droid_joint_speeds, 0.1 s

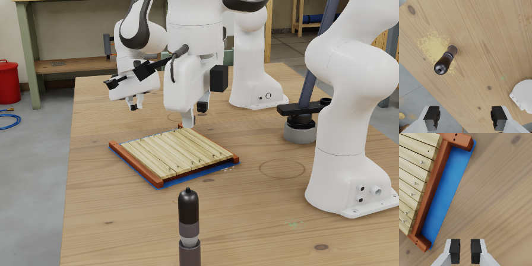R joints -14 18 31 143 55 24 -80, 494 -194 81, -1 49 -87, 68 -63 -37, 12. L joints -7 -23 -17 142 -7 61 -50, 438 542 329, 0 0 -100, -50 -86 0, 60. Camera 587 1299 625, -18 -90 -40, -98 21 -2

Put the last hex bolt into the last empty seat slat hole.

[-0.28, -0.12, -0.17, 0.17, 0.67, -0.01, 0.60, 0.85, 0.00, 0.00, 0.00, 0.00, 0.00, 0.00, 0.00, 0.25]
